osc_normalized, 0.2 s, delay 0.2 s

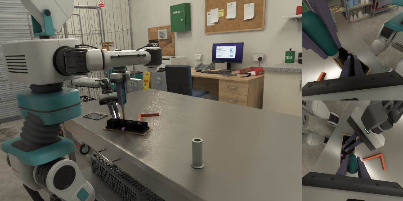R 419 -86 154, 0 0 -100, 98 18 0, 30. L 375 -66 68, -38 -67 -64, -86 50 -1, 12. Base. Camera -490 -983 472, 77 59 -25, 59 -80 -6

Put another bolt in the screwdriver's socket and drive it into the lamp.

[0.002, 0.000, -0.013, 0.000, 0.000, 0.000, 1.00, 0.000, 0.000, 0.000, 0.000, 0.000, 0.000, 0.82, 0.000, 0.000, 0.000]
